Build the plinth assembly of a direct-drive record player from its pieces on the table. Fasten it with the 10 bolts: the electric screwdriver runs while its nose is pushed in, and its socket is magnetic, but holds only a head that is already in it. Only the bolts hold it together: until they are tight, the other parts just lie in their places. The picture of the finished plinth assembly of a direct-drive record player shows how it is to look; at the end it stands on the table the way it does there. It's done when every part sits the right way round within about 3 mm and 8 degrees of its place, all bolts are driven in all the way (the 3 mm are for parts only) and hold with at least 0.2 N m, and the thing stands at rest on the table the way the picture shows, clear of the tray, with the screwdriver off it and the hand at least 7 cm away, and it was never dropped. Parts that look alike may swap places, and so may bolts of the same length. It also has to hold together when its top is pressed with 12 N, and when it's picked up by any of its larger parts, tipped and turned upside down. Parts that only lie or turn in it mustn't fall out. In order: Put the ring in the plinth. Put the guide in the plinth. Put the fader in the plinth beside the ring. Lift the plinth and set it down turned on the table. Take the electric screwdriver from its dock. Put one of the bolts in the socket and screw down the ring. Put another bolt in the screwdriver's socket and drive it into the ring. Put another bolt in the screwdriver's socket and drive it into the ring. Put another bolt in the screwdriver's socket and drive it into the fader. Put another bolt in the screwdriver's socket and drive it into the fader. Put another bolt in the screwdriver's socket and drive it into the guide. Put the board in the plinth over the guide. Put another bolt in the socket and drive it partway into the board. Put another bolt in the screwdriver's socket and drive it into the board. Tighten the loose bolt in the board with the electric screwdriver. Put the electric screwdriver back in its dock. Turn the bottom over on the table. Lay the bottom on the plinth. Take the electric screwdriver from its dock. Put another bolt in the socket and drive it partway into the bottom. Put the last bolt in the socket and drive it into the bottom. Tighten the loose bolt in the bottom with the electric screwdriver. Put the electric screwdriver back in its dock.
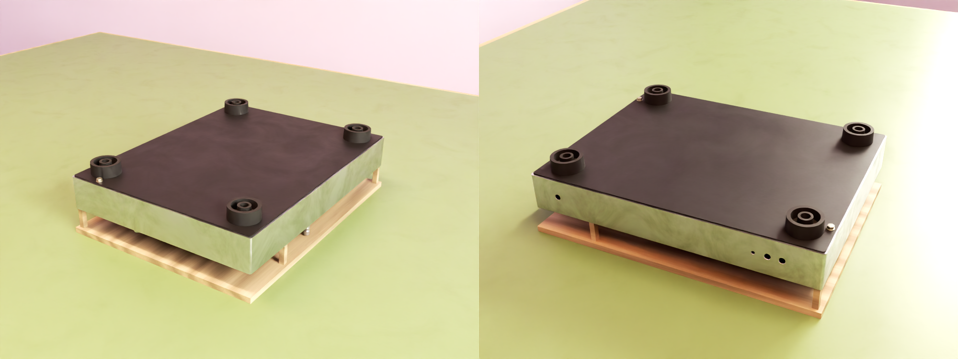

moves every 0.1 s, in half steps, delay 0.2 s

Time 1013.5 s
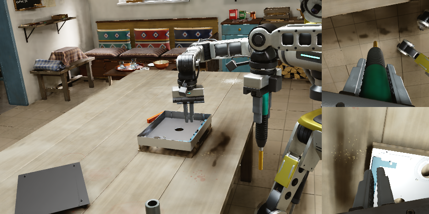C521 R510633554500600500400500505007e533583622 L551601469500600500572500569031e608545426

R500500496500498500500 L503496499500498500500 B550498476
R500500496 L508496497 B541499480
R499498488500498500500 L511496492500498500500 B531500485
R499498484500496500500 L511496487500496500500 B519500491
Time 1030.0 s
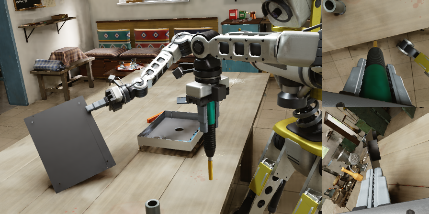C521 R424614553411520458476559577001e519573624 L523601462500600500575500566031e577545414

R529466463532488516500e501482498
R531472455532488516500
R534476452532488516500e492488489
R537480451532488517500
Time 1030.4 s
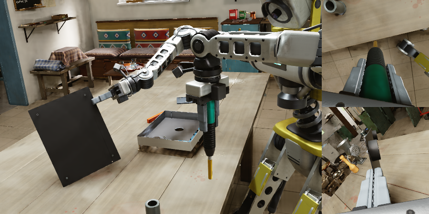C521 R431605548413521455463532587001e520567625 L523601462500600500575500566031e577546415

R539488452532488517500e489494486
R542492449532488517500
R546498451532488517500e487496481
R548502450532488516500
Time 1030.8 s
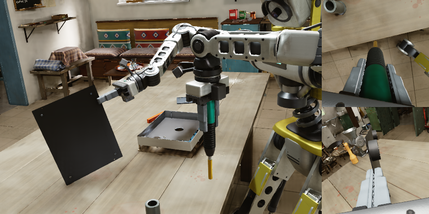C521 R439602537415522453453505588001e518565622 L523601462500600500575500566031e577545415

R552506452532488516500
R556510454531486515500e484498477
R555514455530486517500e484512477
R554520453530486517500
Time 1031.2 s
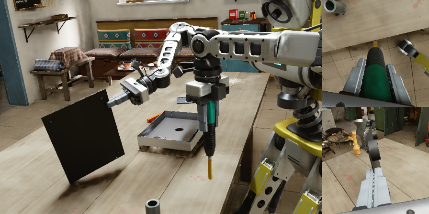C521 R448603527416523451447481582001e515563618 L523601462500600500575500566031e577546415

R554524453530488517500
R556526454530488517500
R555530455530488517500e478516458
R551536458528486516500
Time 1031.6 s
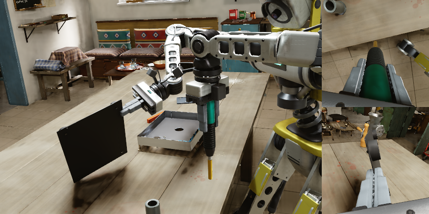C521 R461609516418523448444452568001e509564608 L523601462500600500575500566031e577546415

R550542464528486516500
R553546468527486517500e483532456
R553550472527488517500
R549552477527488517500e488540461
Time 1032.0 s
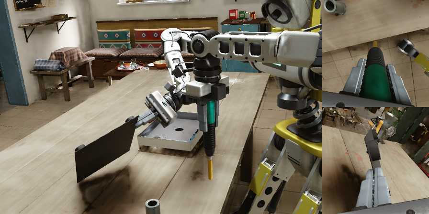C521 R470616508419525447446434551001e506567600 L523601462500600500575500566031e577546415

R544556481530486517500e494548471
R542558487528486516500e498552477
R539558492527488517500e501552480
R535560497527488517500e503552484
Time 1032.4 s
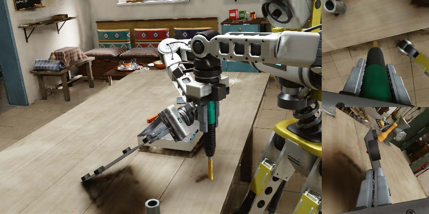C521 R482630503421526445454415526001e503579590 L523601462500600500575500566031e577546415

R529562500527488517500e506552492
R527562504527488517500
R525562508525488517500
R522562509525488517500
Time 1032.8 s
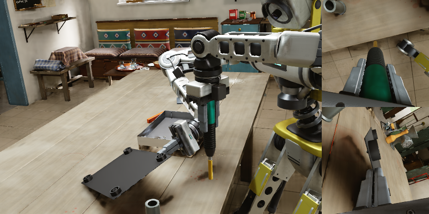C521 R489643502422526443467406503001e504590587 L523601462500600500575500566031e577546415

R519550507519490511500
R512532503511494505514e507522499
R508516502504496502508
R504506502
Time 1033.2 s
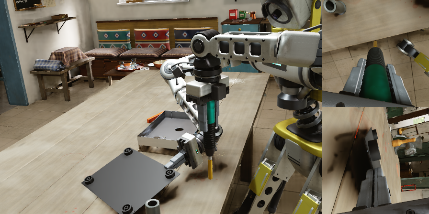C521 R493655504423526442479404484001e505596583 L523601462500600500575500566031e577546415

hold
R500498500501500498515
R500500500503500493500
R500506500509500486516
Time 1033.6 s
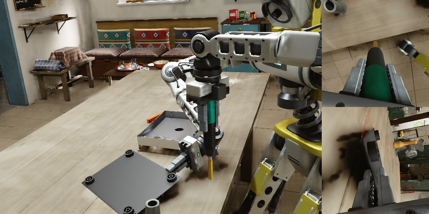C521 R493656504424527441480404483008e505596584 L523601462500600500575500566031e577546415

R498510499515502478500
R498516499520502472507
R498520499523500471500
R497520501523500471500
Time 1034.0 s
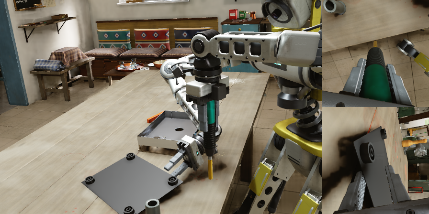C521 R493658504428541444467409475041e504591584 L523601462500600500575500566031e577546415

R501516503523500471500
R505510507523500471505
R511502510521500475500
R516500512518500477500
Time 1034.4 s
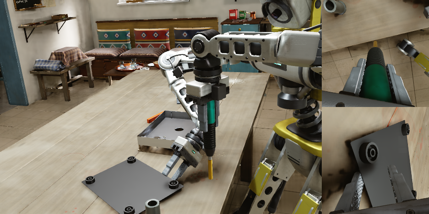C521 R493662504440565453449424460046e502582582 L523601462500600500575500566031e577546415

R513498511511500486500
R505498507506500492500
R503498504504500495500
hold
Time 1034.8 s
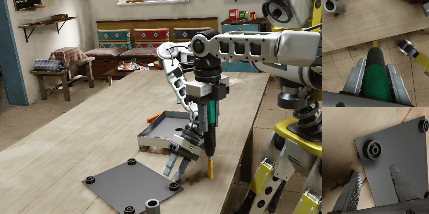C521 R496662506450578461439437453046e502576581 L523601462500600500575500566031e577546415

hold
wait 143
R500498500
R500486500 L487498496
R502470501 L469498490
